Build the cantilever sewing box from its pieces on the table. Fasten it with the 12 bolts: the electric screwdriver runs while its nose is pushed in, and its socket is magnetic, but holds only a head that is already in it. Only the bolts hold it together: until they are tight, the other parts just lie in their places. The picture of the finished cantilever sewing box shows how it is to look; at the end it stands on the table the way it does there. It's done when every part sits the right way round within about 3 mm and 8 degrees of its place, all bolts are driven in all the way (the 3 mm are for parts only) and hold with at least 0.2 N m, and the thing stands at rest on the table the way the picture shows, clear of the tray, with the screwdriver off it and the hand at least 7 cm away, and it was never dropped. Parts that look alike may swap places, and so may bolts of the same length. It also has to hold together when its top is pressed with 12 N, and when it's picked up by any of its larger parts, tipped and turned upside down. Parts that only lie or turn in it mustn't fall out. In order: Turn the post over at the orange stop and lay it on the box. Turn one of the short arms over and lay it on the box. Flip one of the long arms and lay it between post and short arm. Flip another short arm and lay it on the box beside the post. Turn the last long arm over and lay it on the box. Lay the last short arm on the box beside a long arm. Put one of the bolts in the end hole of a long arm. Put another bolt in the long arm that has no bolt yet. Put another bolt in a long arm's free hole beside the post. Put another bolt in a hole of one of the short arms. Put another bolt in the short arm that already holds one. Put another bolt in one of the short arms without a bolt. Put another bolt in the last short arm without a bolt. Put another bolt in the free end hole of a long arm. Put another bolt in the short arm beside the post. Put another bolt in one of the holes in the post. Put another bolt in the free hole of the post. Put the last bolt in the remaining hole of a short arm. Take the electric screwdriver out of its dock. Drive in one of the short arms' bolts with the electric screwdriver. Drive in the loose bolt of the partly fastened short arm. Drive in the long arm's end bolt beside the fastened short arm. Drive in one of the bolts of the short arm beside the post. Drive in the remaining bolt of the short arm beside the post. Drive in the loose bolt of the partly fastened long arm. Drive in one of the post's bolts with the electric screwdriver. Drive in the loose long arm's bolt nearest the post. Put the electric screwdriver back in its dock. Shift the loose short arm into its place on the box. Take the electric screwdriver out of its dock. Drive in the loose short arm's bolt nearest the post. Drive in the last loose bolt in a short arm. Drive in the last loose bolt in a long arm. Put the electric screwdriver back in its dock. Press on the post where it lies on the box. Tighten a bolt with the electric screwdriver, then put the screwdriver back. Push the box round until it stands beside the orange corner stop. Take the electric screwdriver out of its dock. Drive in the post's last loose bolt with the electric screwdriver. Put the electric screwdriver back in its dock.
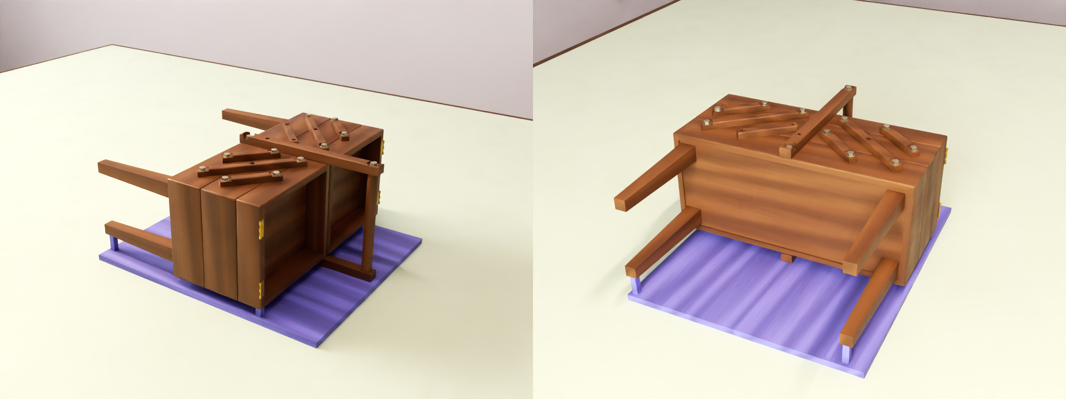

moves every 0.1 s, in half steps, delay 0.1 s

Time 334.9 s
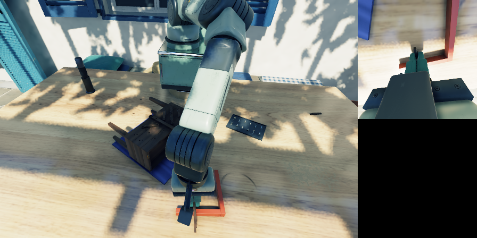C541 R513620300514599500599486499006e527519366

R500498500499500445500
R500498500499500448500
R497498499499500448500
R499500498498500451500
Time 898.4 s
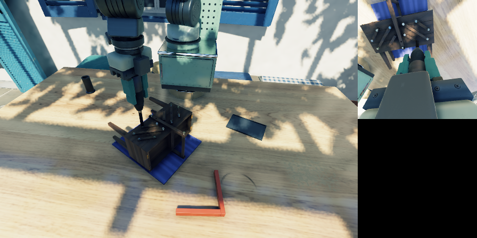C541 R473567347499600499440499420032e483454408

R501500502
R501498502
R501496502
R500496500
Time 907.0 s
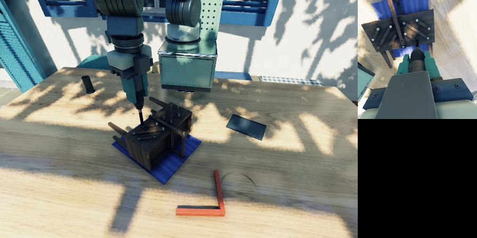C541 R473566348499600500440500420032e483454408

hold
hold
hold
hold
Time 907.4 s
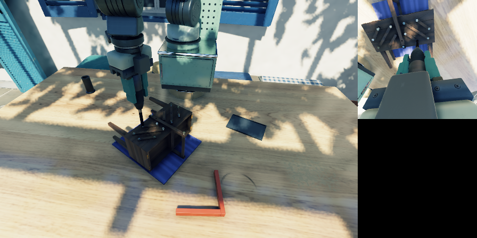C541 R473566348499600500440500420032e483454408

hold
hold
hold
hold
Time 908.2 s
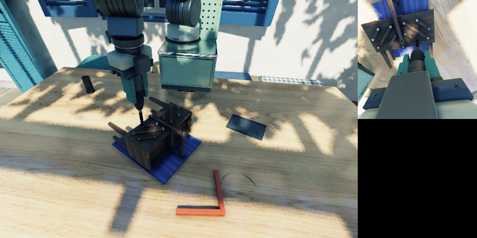C541 R473567348499600500440500420032e483454408

hold
R502508499
hold
hold
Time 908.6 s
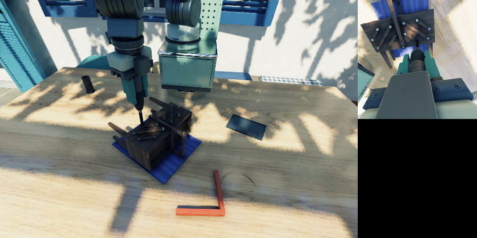C541 R473567348499600501440500420032e483454408

R500508500
R500510500
hold
hold
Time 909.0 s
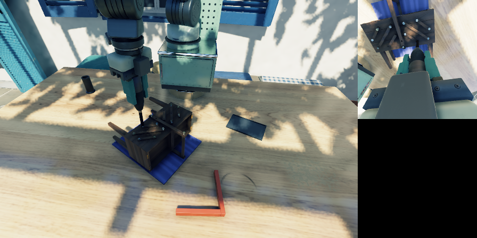C541 R473567348499600501440500420032e483454407

hold
hold
hold
hold
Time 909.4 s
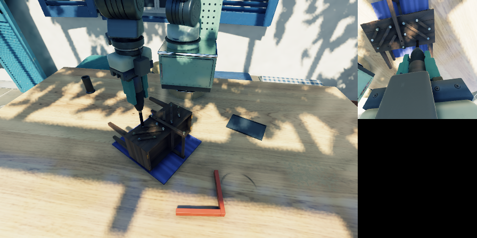C541 R473567348499600501440500420032e483454407

hold
hold
hold
hold
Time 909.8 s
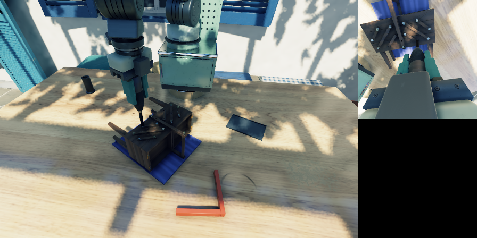C541 R473567348499600501440500420032e483454407

hold
R502508499
R502510499
hold
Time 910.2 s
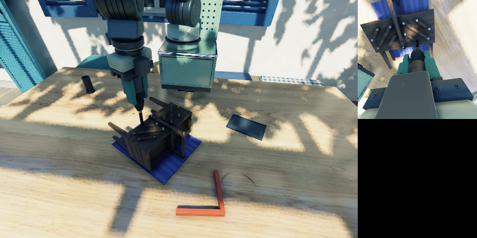C541 R473568348499600501440500420032e483454407

hold
hold
hold
R500510500
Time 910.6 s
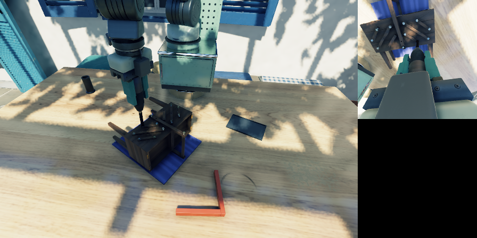C541 R473568348499600501440500420032e483455407

hold
hold
hold
hold
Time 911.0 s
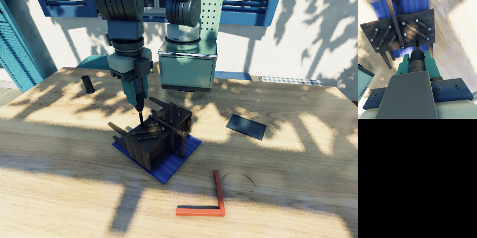C541 R473568348499600501440500420032e483455407

R502510499
hold
hold
hold
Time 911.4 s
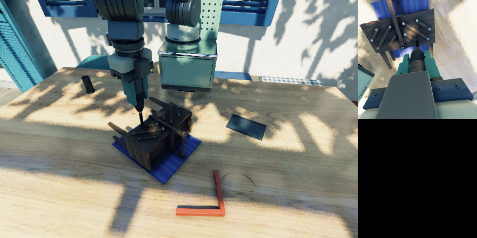C541 R473568348499600501440500420032e483455407

hold
hold
R500510500
hold
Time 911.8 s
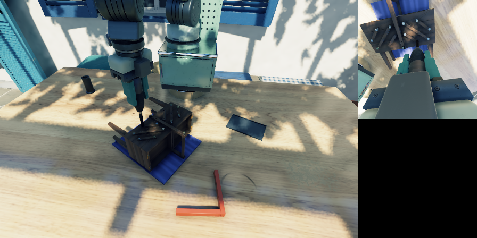C541 R473568348499600501440500420032e483455407

hold
hold
hold
R502510499
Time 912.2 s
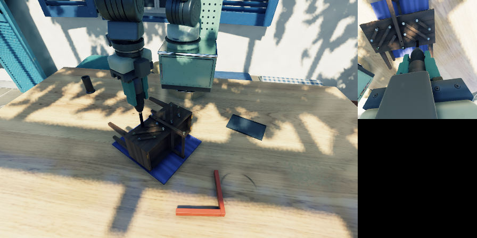C541 R473568348499600501440500420032e483455407

hold
hold
hold
hold
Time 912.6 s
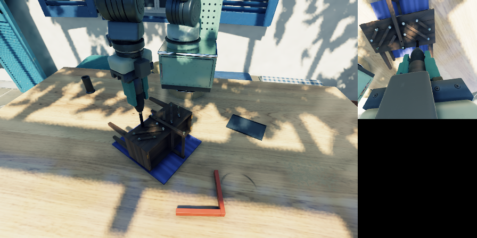C541 R473569348499600501440500420032e483455407

hold
hold
R500510500
hold
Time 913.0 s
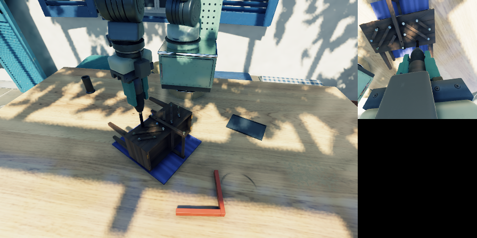C541 R473569348499600501440500420032e483455407

hold
hold
hold
hold
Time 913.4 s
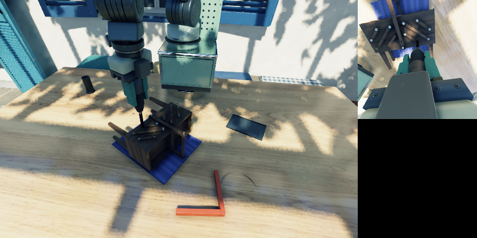C541 R473569348499600501441500420032e482455407

hold
hold
hold
hold
hold
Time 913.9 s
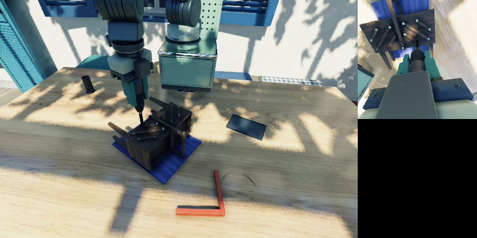C541 R473569348499600501440500420032e482455407

hold
hold
hold
hold
hold
